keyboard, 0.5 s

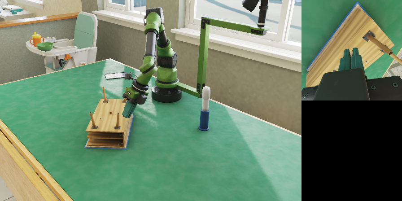R -100 599 1147, -41 91 0, -60 -28 -75, 6. Camera 717, 0 42 91, 100 0 0

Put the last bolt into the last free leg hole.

> a2 r4 s19 i11 q40 l13 x6
